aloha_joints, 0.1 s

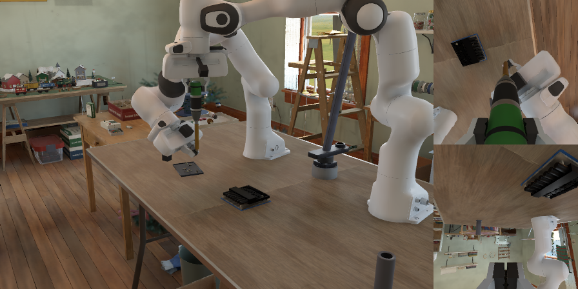R joints -15 33 39 109 37 59 -121, 574 -33 196, -38 68 -62, -88 -48 1, 3. L joints 21 13 18 91 -3 76 -66, 567 -16 410, 0 -2 -100, 97 -26 1, 34. Camera 1202 1146 635, -50 -82 -30, -85 52 -2
[0.364, 0.228, 0.308, 1.586, -0.057, 1.328, -1.152, 0.43, -0.261, 0.575, 0.687, 1.906, 0.645, 1.025, -2.109, 0.03]

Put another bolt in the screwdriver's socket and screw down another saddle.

[0.374, 0.239, 0.309, 1.573, -0.077, 1.343, -1.141, 0.00, -0.505, 0.724, 0.978, 1.933, 0.402, 0.923, -1.960, 0.00]
